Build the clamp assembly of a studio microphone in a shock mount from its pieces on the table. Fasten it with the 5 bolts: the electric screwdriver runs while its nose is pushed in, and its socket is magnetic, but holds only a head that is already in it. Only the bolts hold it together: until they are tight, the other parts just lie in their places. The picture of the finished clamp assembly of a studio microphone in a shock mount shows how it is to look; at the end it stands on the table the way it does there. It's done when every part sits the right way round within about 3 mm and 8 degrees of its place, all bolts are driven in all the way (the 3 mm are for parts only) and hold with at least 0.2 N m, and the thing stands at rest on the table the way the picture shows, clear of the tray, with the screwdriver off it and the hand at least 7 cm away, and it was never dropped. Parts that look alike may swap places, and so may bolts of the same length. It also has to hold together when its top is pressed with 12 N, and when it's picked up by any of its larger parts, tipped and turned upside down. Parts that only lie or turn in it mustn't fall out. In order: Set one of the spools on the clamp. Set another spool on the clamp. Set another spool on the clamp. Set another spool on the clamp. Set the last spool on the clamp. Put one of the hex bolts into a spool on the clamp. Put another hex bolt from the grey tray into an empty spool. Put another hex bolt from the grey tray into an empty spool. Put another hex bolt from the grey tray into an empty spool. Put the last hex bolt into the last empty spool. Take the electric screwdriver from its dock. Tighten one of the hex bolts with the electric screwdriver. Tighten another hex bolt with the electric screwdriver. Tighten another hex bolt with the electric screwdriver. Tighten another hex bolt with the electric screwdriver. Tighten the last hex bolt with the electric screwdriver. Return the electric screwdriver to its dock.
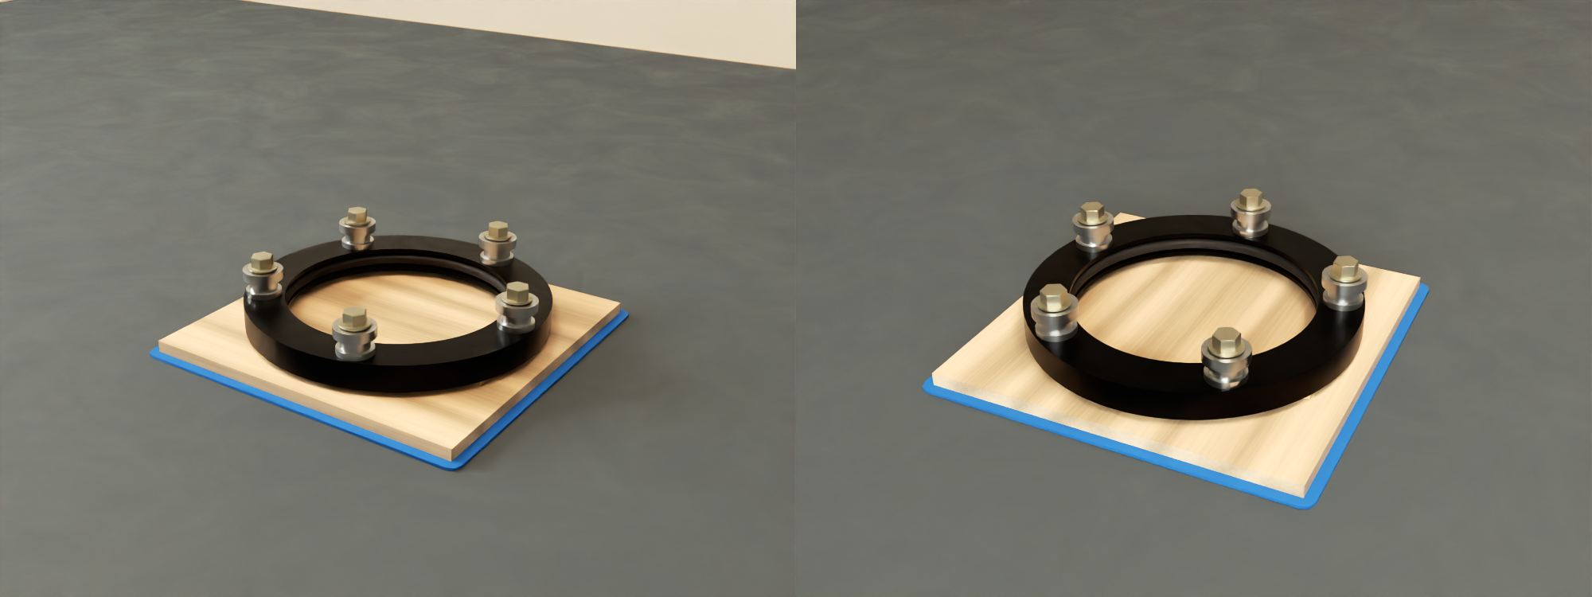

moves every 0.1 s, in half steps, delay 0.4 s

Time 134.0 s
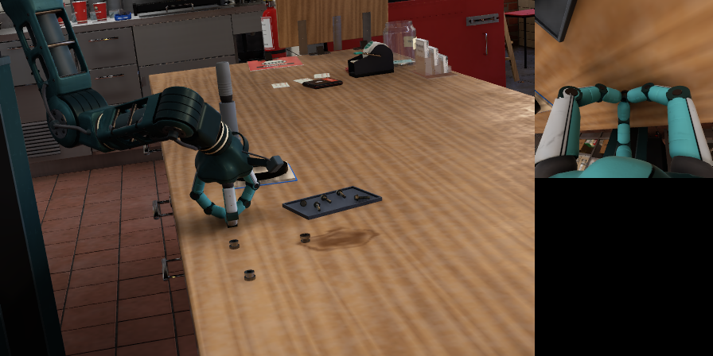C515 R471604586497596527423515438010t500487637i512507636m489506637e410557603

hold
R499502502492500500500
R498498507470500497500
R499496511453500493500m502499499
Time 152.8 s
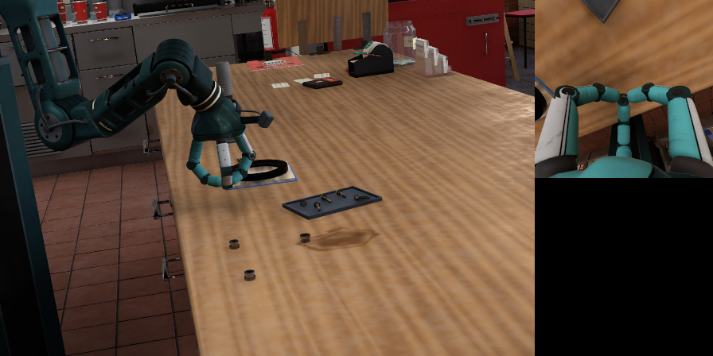C515 R470593601500600499423500436013t500484636i513507636m488507636e401560615

R504506600i499498499m501498499
R502512598i499498499m501498499
R501518586i498498499m501498499
R501524570i498498499m501498499
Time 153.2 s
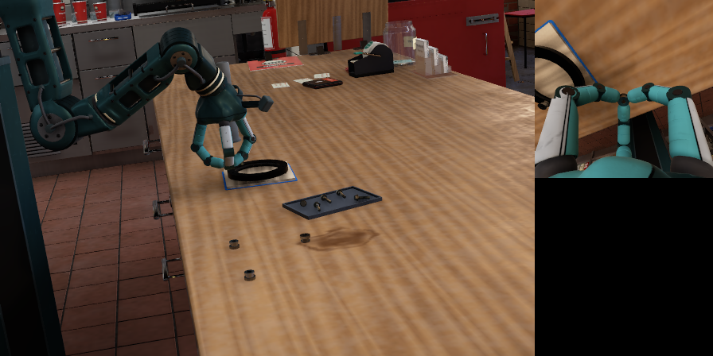C515 R470591624500600499423499436013t500485636i513507636m488507636e397560619

R502528541i498498499m501498499
R501526514i498498499m501498499
R500516500i499498498m501498499
R500506498i499498498m501498499
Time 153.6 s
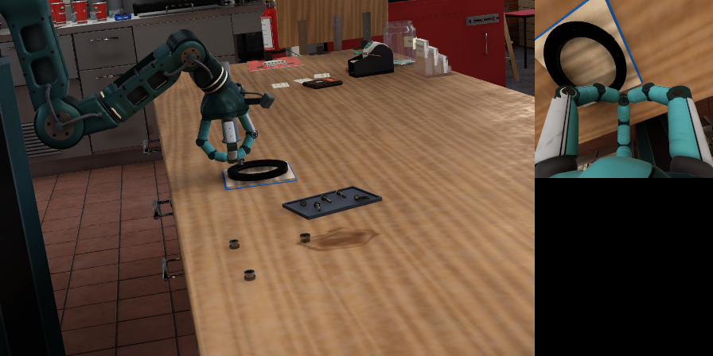C515 R470594644500600499423499436013t500485636i513507636m488507636e397560621

Ri499498498m501498499
Ri499498499m501498499
Ri499498499m501498499
Ri499498499m501498499
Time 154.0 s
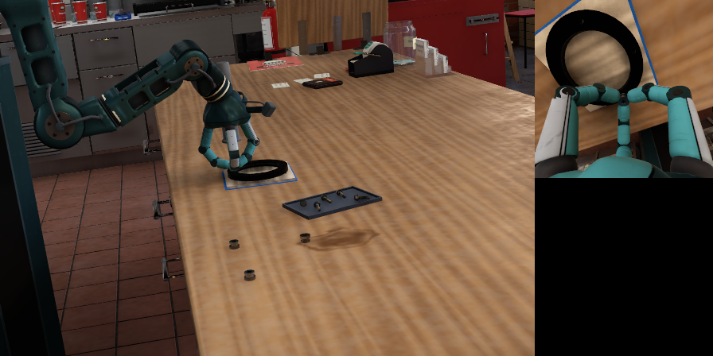C515 R471599648500600500423500436013t500485636i513507636m488507636e396560621

Ri499498499m501498499
Ri499498499m501498499
Ri499498499m501498499
Ri499498499m501498499
Rt500502498i499498499m501498499
Ri499498499m501498499
Ri499498500m501498499
Rt500501499i499498499m501498499
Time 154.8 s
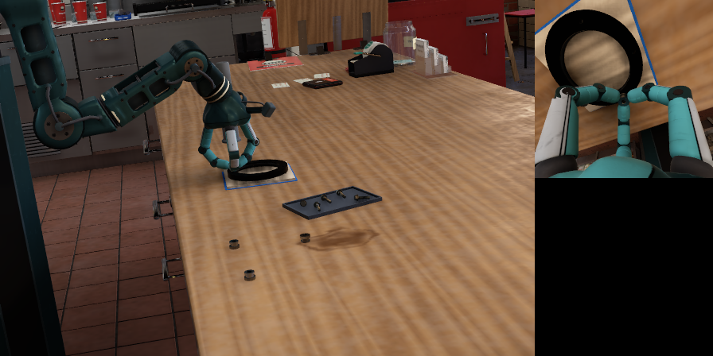C515 R471599648500600500423500436013t500485636i513508636m488507636e396561621

Ri498497499m501498499
Rt500501500i498497499m501498499
Ri498497499m501498499
Ri499497499m501498499
